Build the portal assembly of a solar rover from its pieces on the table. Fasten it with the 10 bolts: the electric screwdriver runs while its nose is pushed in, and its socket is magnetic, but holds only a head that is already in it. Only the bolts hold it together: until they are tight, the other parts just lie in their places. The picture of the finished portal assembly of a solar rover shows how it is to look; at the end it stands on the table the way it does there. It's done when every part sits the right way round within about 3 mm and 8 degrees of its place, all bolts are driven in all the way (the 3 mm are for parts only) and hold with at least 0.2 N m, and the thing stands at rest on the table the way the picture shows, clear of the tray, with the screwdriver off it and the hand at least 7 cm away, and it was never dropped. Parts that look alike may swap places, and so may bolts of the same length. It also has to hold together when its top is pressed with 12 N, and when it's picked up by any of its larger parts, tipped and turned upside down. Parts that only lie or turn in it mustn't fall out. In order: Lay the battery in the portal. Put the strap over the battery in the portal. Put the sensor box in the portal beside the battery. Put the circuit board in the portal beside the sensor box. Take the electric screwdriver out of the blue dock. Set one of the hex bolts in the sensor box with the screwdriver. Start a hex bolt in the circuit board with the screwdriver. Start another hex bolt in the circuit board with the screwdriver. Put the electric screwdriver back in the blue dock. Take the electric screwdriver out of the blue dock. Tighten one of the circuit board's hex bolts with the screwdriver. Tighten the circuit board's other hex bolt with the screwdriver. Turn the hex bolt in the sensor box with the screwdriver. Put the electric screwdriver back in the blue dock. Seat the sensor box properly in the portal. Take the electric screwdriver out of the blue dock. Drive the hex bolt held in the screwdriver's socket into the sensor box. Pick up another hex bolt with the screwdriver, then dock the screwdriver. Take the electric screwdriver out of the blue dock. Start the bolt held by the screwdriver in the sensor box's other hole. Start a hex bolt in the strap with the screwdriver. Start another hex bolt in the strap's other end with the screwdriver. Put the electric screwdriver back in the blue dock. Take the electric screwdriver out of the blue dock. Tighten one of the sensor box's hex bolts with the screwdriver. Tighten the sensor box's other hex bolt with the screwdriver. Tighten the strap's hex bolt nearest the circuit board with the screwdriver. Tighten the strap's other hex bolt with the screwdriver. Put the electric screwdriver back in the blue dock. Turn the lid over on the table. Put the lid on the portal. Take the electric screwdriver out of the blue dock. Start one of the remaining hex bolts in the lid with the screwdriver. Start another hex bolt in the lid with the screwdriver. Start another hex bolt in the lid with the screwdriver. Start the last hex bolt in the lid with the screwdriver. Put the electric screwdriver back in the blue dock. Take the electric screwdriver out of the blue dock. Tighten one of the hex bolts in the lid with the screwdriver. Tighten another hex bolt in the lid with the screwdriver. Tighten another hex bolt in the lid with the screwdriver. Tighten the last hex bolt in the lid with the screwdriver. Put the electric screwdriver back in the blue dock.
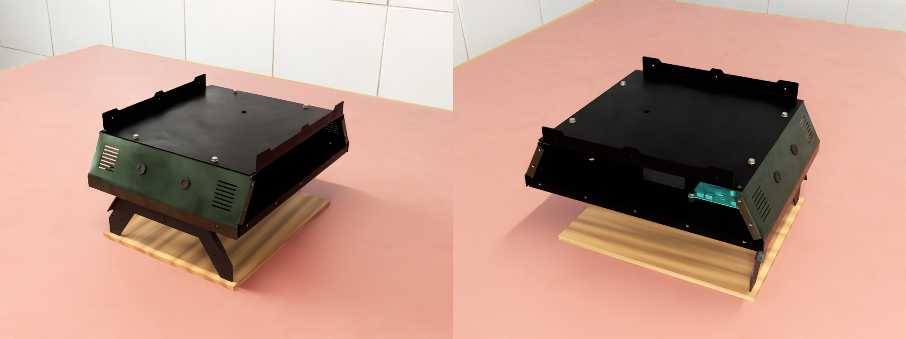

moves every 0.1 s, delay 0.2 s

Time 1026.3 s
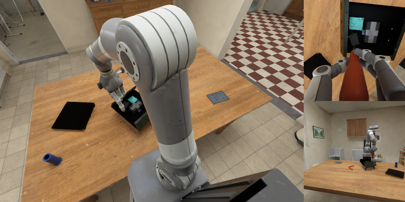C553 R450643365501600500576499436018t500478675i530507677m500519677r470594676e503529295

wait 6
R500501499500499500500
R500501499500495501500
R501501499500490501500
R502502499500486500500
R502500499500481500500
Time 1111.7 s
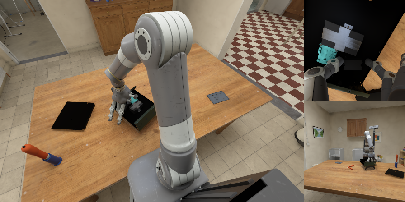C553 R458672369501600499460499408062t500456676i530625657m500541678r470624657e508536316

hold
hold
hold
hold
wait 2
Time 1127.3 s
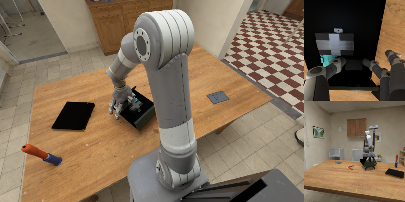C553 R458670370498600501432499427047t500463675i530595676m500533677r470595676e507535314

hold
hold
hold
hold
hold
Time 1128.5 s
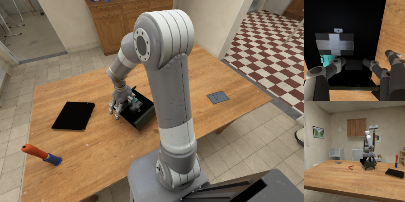C553 R458670370498600501432499427047t500463675i530595676m500533677r470595676e507535314

hold
hold
hold
hold
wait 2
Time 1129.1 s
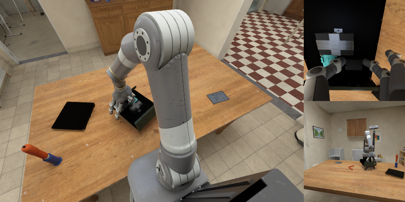C553 R458670370498600501432499427047t500463675i530595676m500533677r470595676e507535314

hold
hold
hold
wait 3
R499501500
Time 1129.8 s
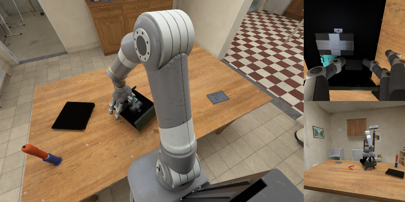C553 R458670370498600501432499427047t500463675i530595676m500533677r470595676e507535314

hold
R500501500
R501501501
R501502501
R500501500
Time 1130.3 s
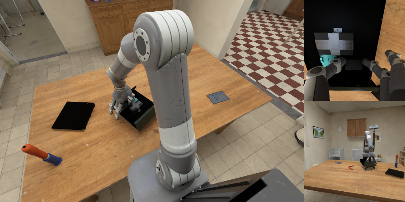C553 R458671370498600501432499427047t500463675i530595676m500533677r470595676e507535314

hold
hold
R500500500
hold
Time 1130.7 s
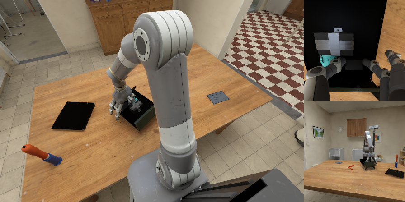C553 R458671370498600501431499427047t500463675i530595676m500533677r470595676e507535314

hold
hold
hold
hold
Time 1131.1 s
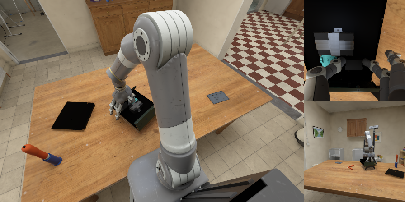C553 R458671370498600501432499427047t500463675i530595676m500533677r470595676e507535314

hold
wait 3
Rt500513498
hold
hold
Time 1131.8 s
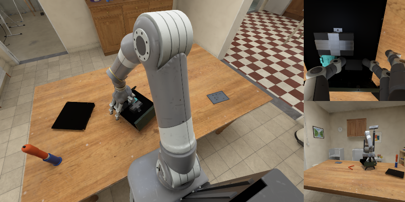C553 R458671370498600501432499427047t500463675i530595676m500533677r470595676e507535314

Rt500513497
Rm500480494
hold
hold
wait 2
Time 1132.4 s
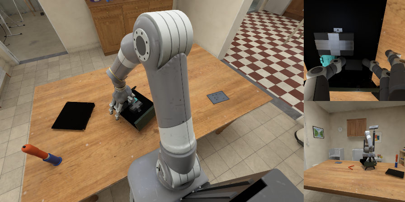C553 R458671370498600501432499427047t500463676i530595676m500533677r470595676e507535314

hold
hold
hold
hold
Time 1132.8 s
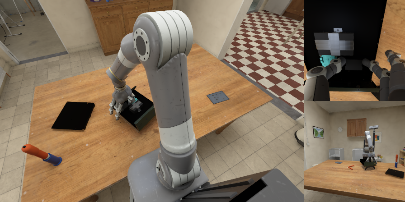C553 R458671370498600501432499427047t500463676i530595676m500533677r470595676e507535314

hold
hold
hold
hold
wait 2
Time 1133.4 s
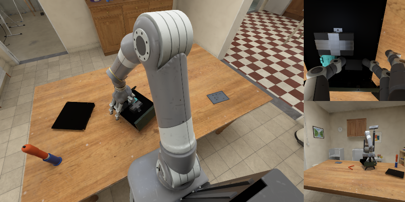C553 R458671370498600501432499427047t500463676i530595676m500533677r470595676e507535314

hold
hold
hold
hold
hold
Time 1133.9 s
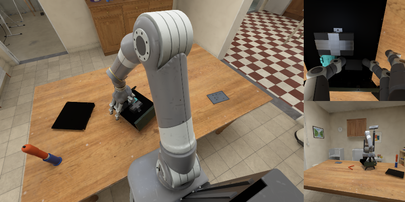C553 R458671370498600501432499427047t500463676i530595676m500533677r470595676e507535314

hold
hold
hold
hold
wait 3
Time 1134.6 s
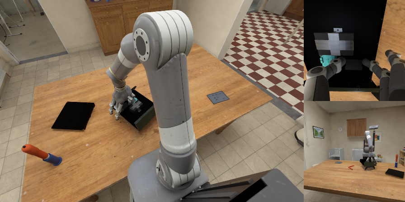C553 R458671370498600501432499427047t500463676i530595676m500533677r470595676e507535314

hold
hold
hold
hold
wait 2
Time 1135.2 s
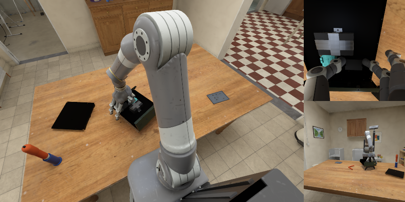C553 R458671370498600501432499427047t500463676i530595676m500533677r470595676e507535314

hold
hold
hold
hold
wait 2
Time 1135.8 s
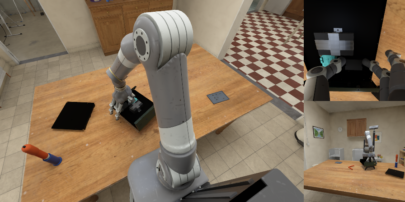C553 R458671370498600501432499427047t500463676i530595676m500533677r470595676e507535314

hold
hold
hold
hold
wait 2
